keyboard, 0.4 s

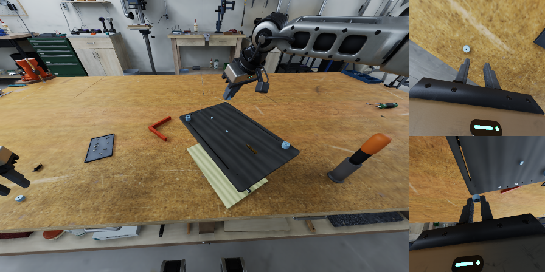R 88 215 458, -27 87 41, -84 0 -54, 16. L -545 369 192, 1 100 0, 84 0 54, 32. Base. Head -2 42. Camera 437, 0 67 74, 100 0 0

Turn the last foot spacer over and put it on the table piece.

R> x16 L> a34 f11 s2
